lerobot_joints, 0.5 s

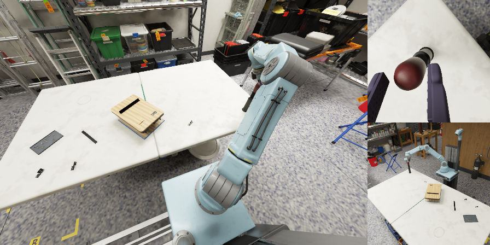R joints 58 44 28 69 -76 91 -110, 455 -499 243, -27 -39 -88, -87 50 4, 46. Torso joints 460. Base. Camera 11 159 681, 59 -21 -78, -34 -94 0
{"j1.pos": 57.8, "j2.pos": 44.1, "j3.pos": 27.8, "j4.pos": 68.7, "j5.pos": -76.0, "j6.pos": 90.6, "j7.pos": -109.5, "grip.pos": 64, "t1.pos": 459.6, "forward.pos": 0.0, "left.pos": 0.0, "turn_left.pos": 0.0}

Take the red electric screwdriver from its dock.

{"j1.pos": 57.3, "j2.pos": 45.8, "j3.pos": 27.1, "j4.pos": 69.6, "j5.pos": -76.3, "j6.pos": 89.1, "j7.pos": -107.9, "grip.pos": 64, "t1.pos": 459.7, "forward.pos": 0.0, "left.pos": 0.0, "turn_left.pos": 0.0}
